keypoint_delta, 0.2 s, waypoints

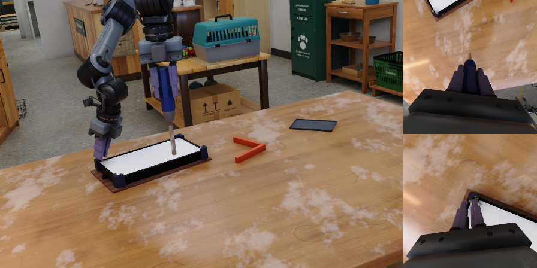R -355 514 1303, -35 93 14, 44 3 90, 12. L -109 277 1058, 0 100 -1, 100 0 -4, 30. Base. Camera 583, -3 35 94, 100 10 0

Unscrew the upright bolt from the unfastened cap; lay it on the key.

R502507499497499503499500502 L499499501472500498531500496 B500500500
